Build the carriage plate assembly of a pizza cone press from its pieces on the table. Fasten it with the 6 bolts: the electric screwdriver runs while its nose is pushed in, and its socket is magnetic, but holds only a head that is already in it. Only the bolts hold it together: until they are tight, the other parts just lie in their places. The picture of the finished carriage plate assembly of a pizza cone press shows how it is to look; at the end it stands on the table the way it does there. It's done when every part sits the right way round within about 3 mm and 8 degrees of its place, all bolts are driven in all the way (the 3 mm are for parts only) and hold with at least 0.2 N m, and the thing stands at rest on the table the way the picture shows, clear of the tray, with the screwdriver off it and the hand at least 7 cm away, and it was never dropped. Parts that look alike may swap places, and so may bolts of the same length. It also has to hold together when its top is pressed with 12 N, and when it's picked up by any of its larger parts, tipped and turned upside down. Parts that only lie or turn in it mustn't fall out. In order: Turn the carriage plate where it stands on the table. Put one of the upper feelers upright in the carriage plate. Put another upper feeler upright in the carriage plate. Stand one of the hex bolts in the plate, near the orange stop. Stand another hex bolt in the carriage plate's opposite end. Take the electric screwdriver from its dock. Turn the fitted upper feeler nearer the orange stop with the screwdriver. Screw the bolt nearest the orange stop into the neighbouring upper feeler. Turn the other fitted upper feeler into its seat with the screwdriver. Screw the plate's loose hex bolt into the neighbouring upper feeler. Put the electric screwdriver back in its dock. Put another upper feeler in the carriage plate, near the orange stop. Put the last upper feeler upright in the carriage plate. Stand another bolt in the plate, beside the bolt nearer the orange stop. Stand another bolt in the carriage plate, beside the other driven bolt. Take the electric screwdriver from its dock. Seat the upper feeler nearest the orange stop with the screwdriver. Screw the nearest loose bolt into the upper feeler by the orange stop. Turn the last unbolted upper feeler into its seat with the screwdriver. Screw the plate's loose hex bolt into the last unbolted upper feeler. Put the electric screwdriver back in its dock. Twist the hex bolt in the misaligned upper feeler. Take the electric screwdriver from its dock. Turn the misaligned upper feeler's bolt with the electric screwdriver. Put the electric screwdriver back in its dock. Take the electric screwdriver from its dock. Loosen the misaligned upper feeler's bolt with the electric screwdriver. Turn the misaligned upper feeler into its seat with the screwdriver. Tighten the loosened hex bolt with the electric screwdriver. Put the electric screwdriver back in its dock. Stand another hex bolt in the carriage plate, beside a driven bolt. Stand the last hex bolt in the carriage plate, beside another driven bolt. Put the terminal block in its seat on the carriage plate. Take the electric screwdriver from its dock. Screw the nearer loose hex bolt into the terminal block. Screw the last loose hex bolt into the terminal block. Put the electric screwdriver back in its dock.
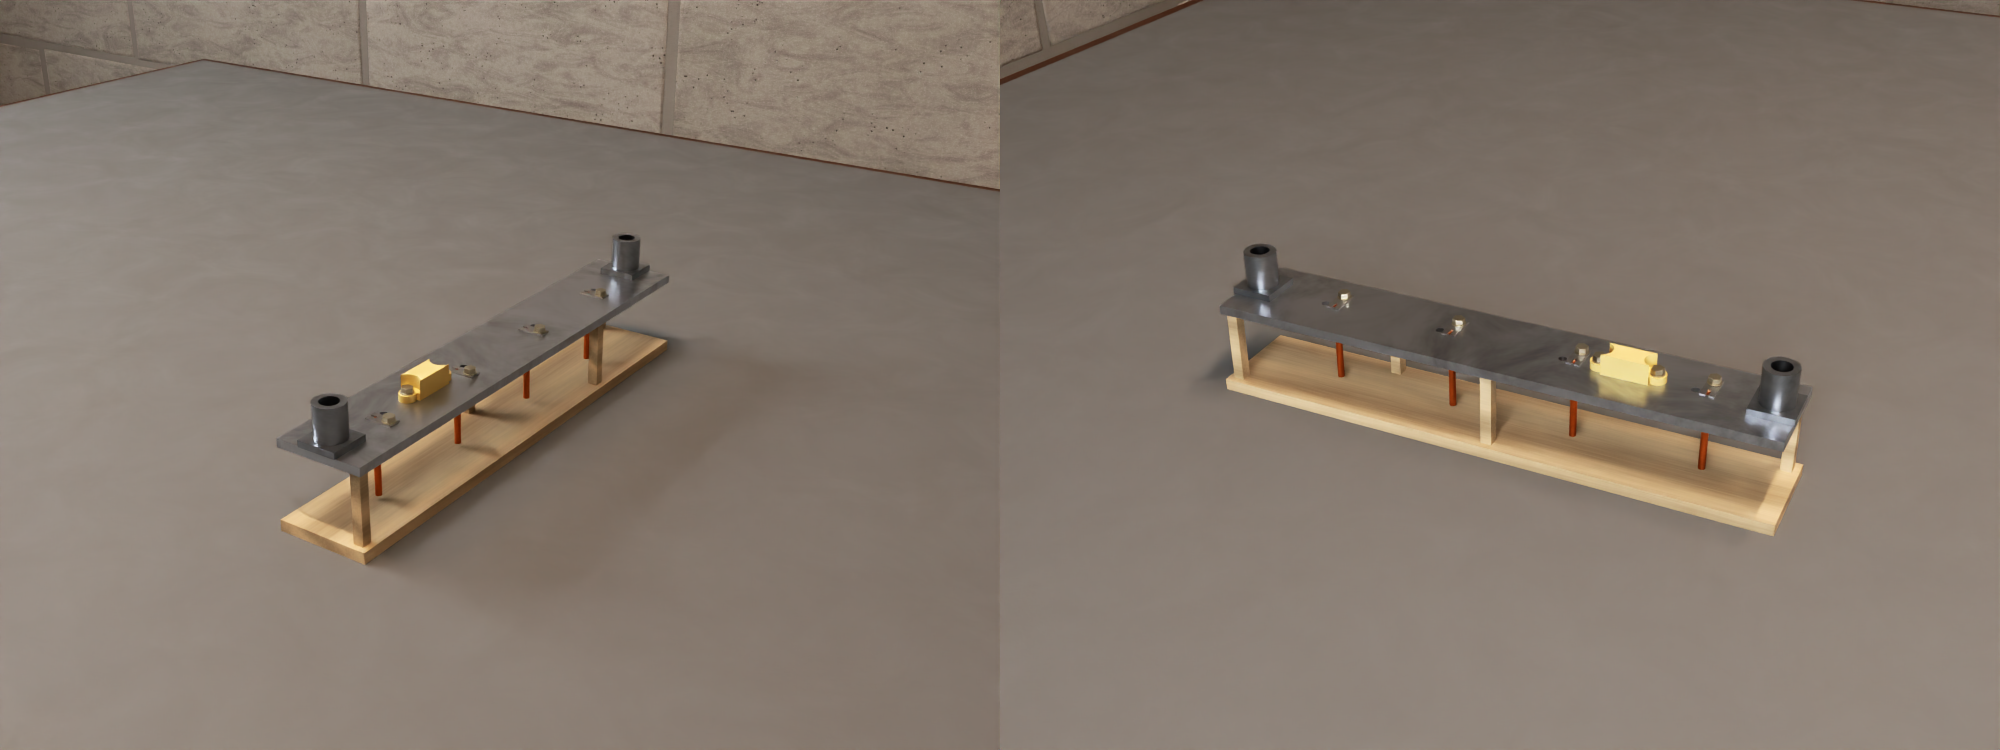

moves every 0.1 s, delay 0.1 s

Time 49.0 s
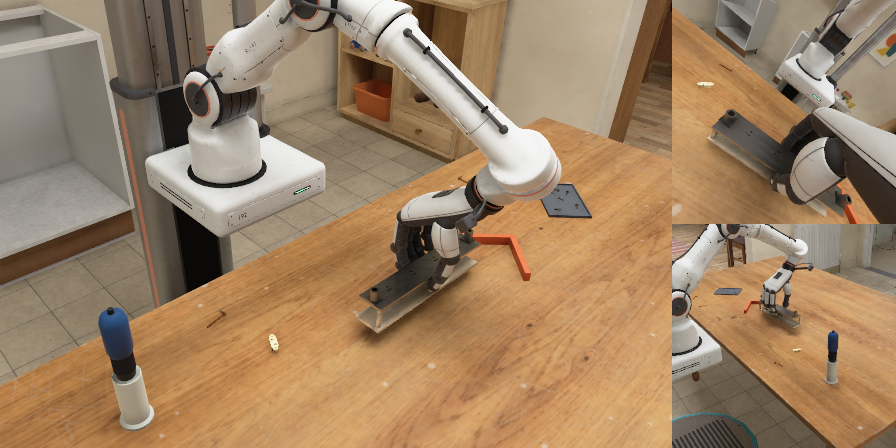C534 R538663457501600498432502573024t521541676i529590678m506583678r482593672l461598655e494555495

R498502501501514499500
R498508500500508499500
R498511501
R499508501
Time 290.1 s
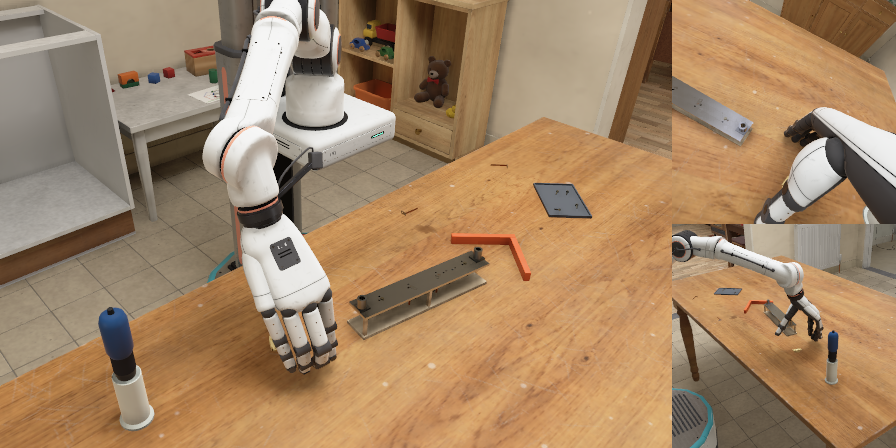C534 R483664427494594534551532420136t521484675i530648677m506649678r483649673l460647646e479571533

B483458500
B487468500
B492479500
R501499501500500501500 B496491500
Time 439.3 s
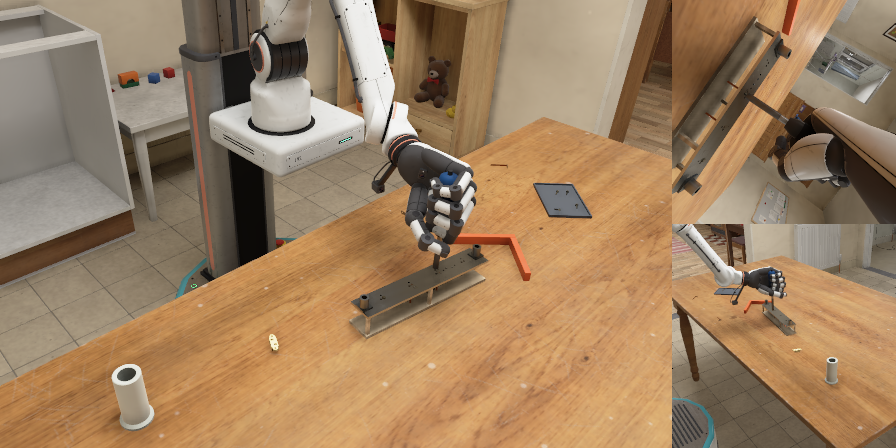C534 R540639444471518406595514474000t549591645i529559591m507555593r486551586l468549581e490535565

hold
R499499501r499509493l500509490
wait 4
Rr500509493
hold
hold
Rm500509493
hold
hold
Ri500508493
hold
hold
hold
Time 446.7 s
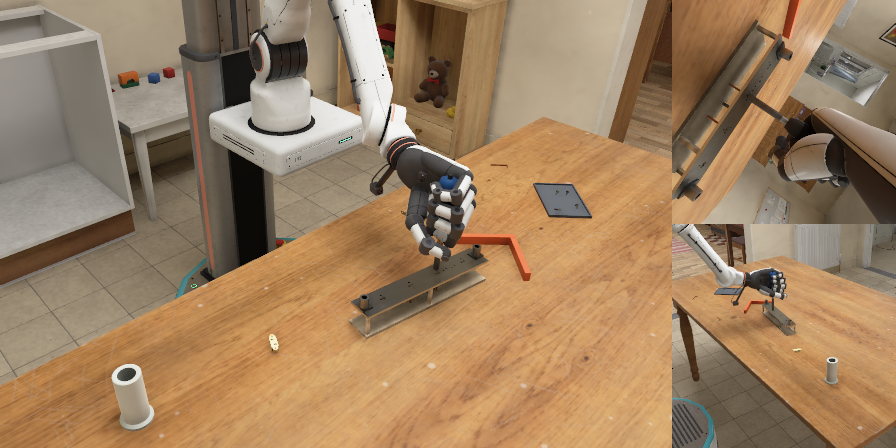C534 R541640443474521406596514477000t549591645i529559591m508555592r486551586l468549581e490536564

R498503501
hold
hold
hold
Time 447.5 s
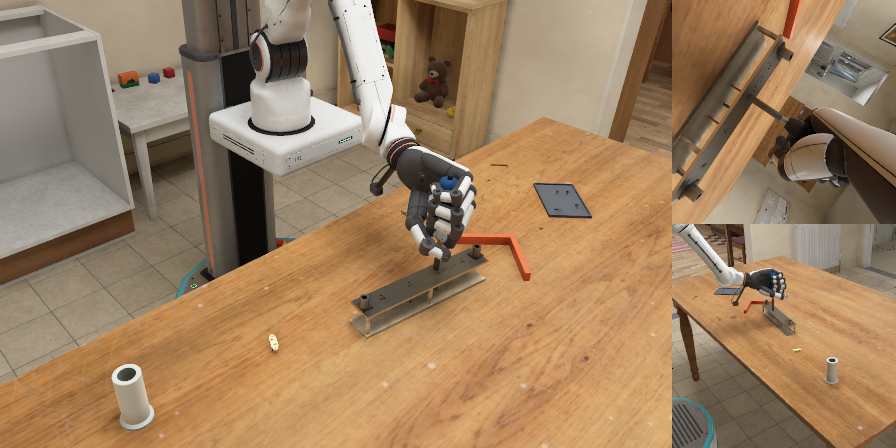C534 R541641443474521406596514477000t549591645i529559591m508555592r486551586l468549581e490536563

hold
Rr499509493
hold
Ri501507492
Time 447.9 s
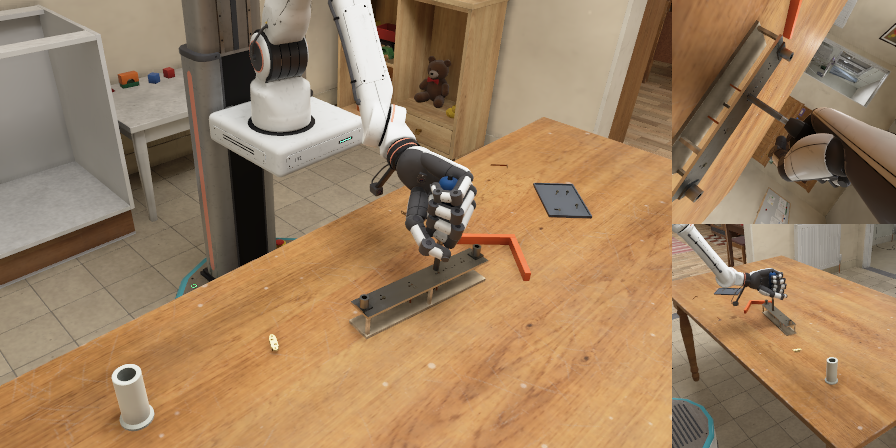C534 R541641443474521406596514477000t549591645i529559591m508555593r486551586l468549581e490536563

hold
hold
hold
hold
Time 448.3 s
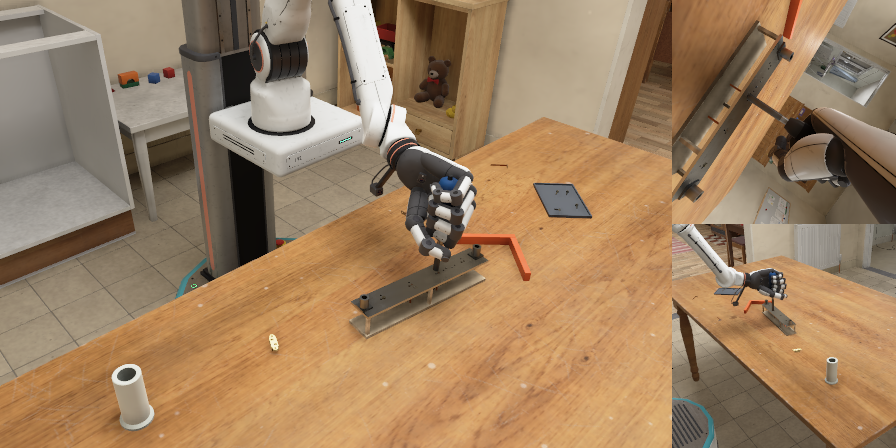C534 R541641443474521406596514477000t549591645i529559591m508555593r486551586l468549581e490536563

hold
hold
Rr500509493
hold
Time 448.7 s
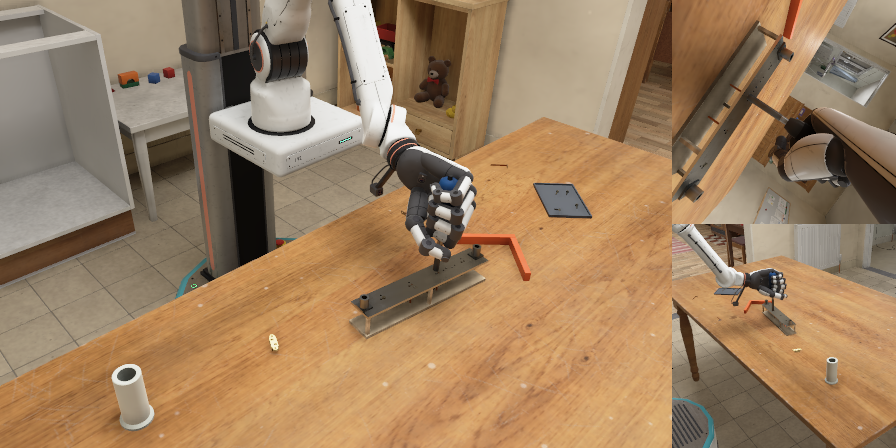C534 R541641443474520406596514477000t549591645i529559591m508555593r486551586l468549581e490536563

hold
hold
hold
hold
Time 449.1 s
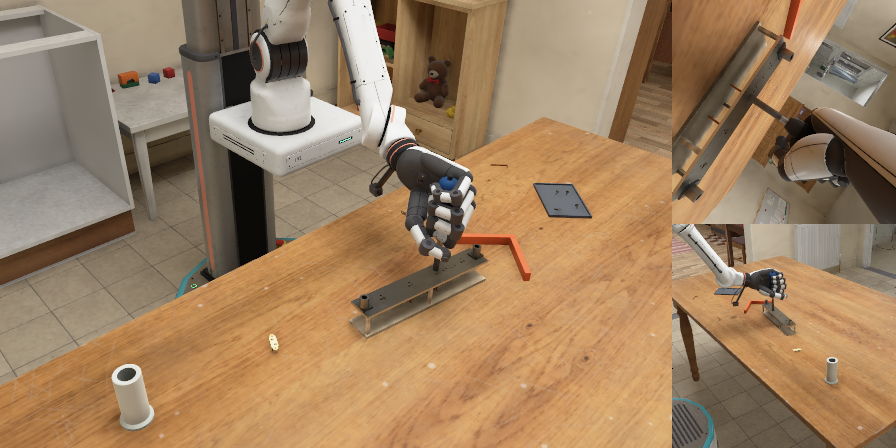C534 R541641443474520406596514477000t549591645i529559591m508555593r487551586l468549581e490536563

hold
hold
Rr499509493
Ri500508493m500509493
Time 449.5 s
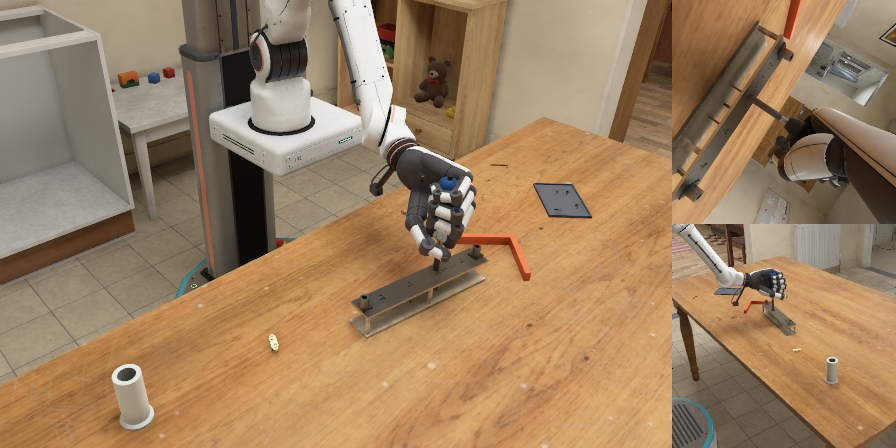C534 R541641443474520406596514477000t549591645i529559591m508555593r487551586l468549581e490536563

hold
hold
hold
hold
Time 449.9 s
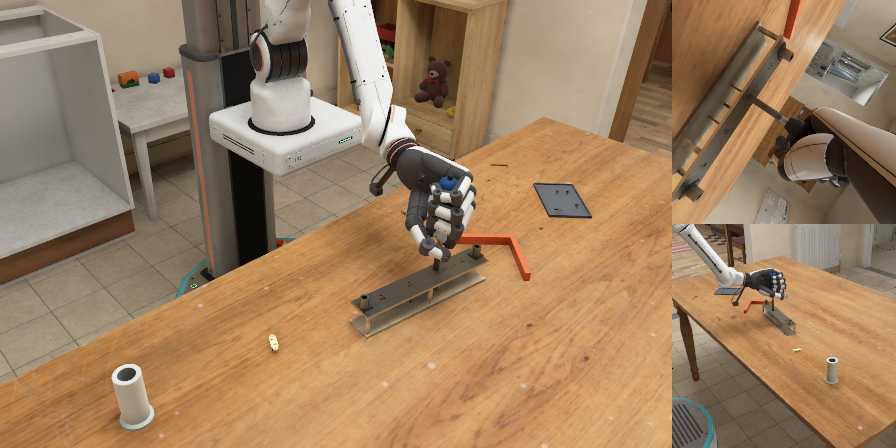C534 R541641443474521406596514477000t549591645i529559591m508555593r486551586l468549581e490536563

Rl500509491
hold
hold
hold
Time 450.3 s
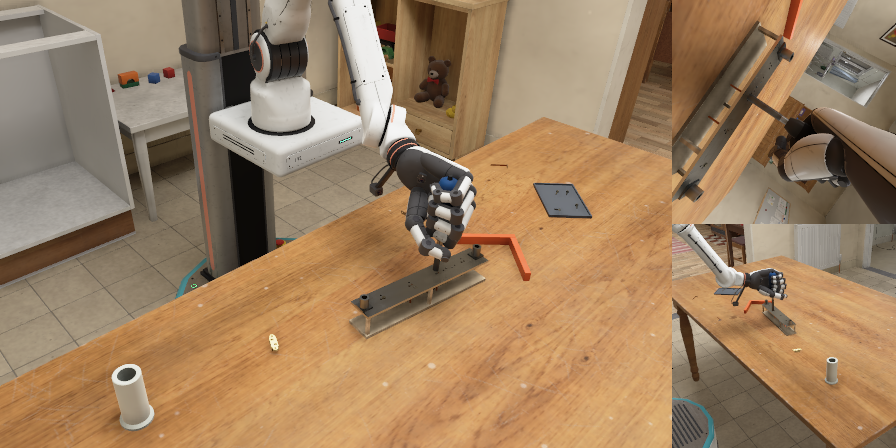C534 R541641443474520406596514477000t549591645i529559591m508555593r486551586l468549581e490536563

Rr499509492
Ri501507492
hold
hold
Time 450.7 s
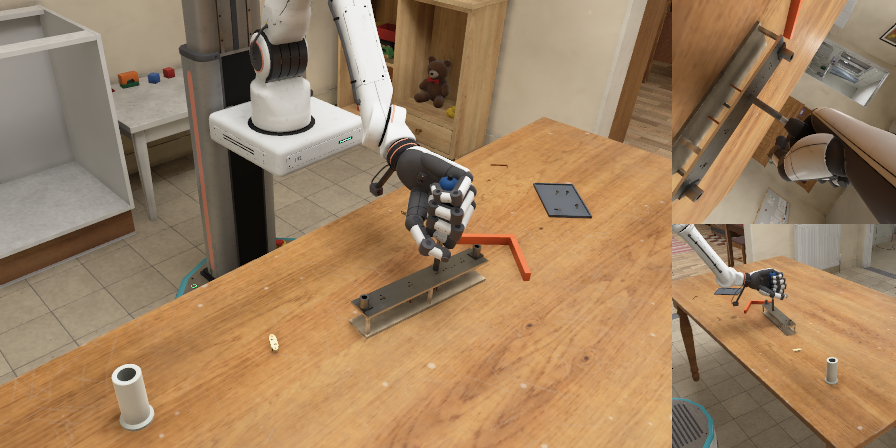C534 R541641443474520406596514477000t549591645i529559591m508555593r486551585l468549581e490536563

hold
hold
hold
hold
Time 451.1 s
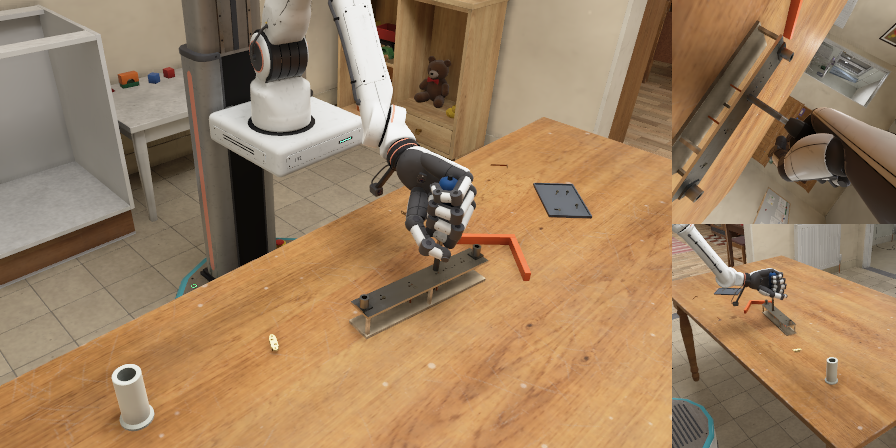C534 R541641443474520406596514477000t549591645i529559591m508555593r486551585l468549581e490536563

Rl500509490
R498503501
hold
Rr499509493
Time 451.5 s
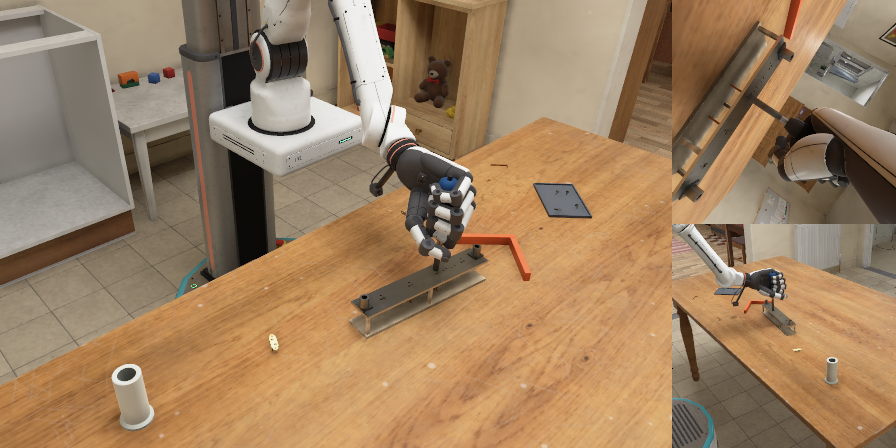C534 R541641443474520406596514477000t549591645i529559591m508555592r486551585l468549581e490536563

hold
hold
R499503501
hold
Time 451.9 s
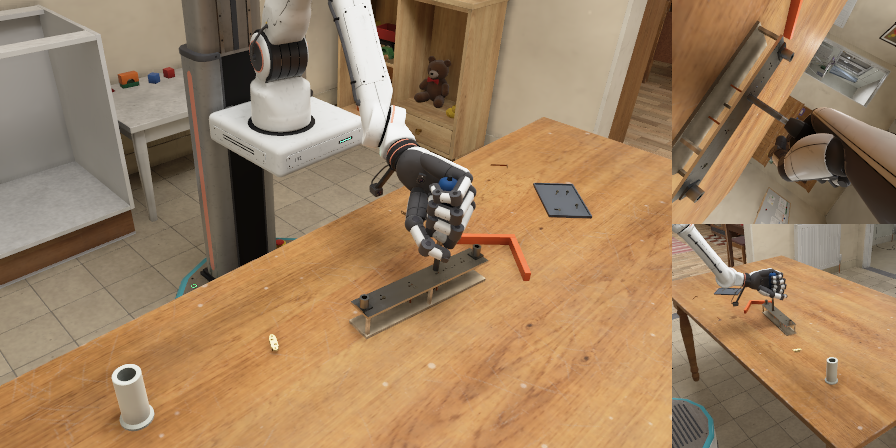C534 R541641443474521406596514477000t549591645i529559591m508555592r486551585l468549581e490536563

hold
hold
hold
hold
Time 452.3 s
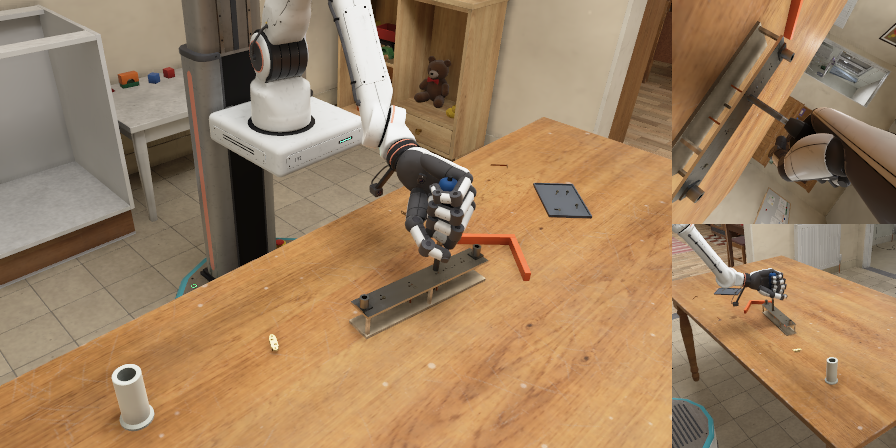C534 R541641443474521406596514477000t549591645i529559591m508555592r486551585l468549581e490536563

hold
hold
hold
hold
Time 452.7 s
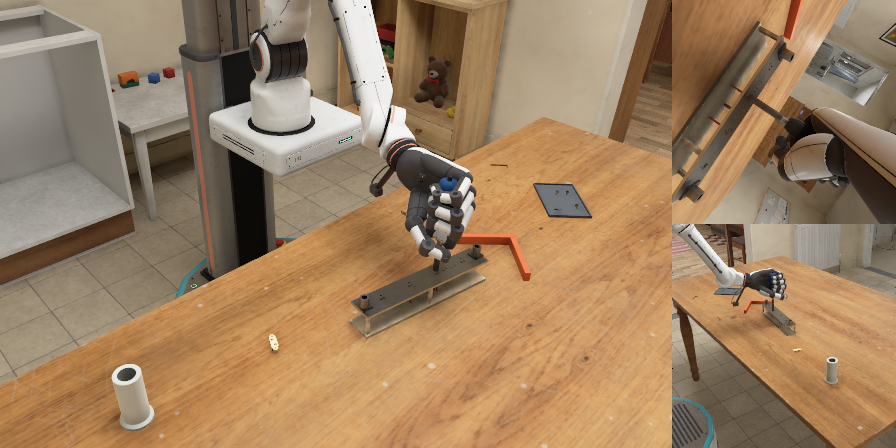C534 R541641443474521406596514477000t549591645i529559591m508555592r486551585l468549581e490536563

hold
hold
hold
hold
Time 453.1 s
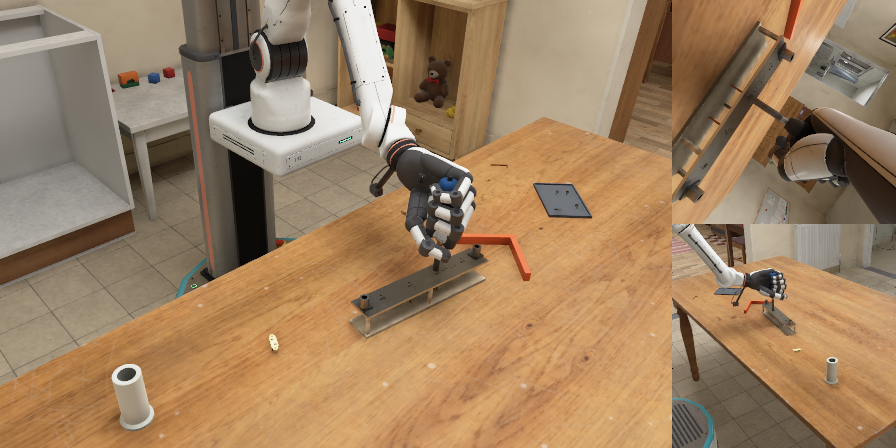C534 R541641443474521406596514477000t549591645i529559591m508555592r486551585l468549581e490536563

hold
hold
hold
hold
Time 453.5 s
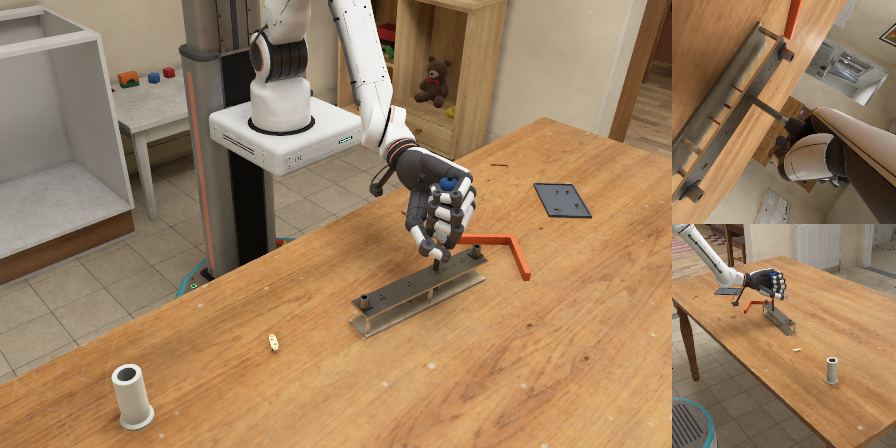C534 R541641443474521406596514477000t549591645i529559591m508555592r486551585l468549581e490536563

hold
hold
hold
hold
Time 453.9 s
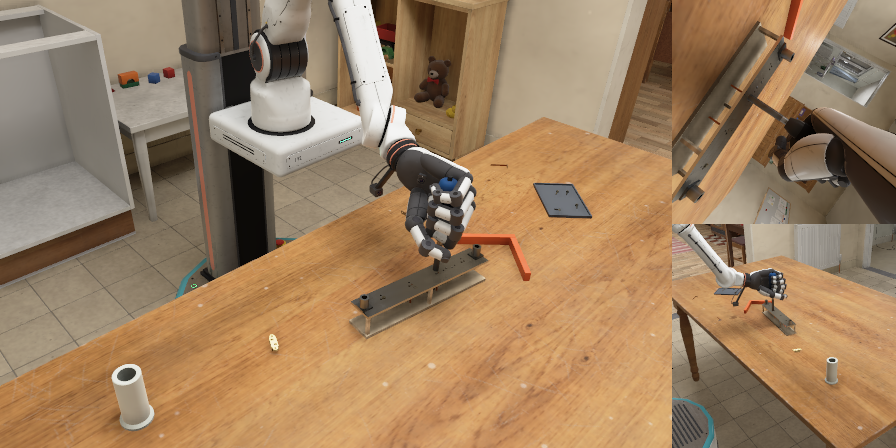C534 R541641443474521406596514477000t549591645i529559591m508555592r486551585l468549581e490536563

hold
hold
hold
Ri500508493
